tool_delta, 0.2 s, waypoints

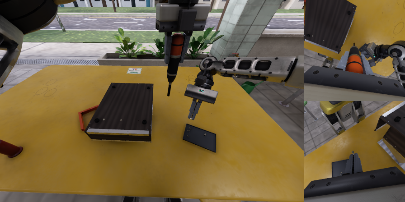R 163 338 249, -30 74 -61, -91 -2 42, 2. L 68 127 310, 0 100 1, 99 0 16, 34. Base. Head 0 45. Camera 485, 0 71 71, 100 0 0

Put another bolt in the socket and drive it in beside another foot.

R507507491488509511498 L500500499500500500490 B500500500 E501500
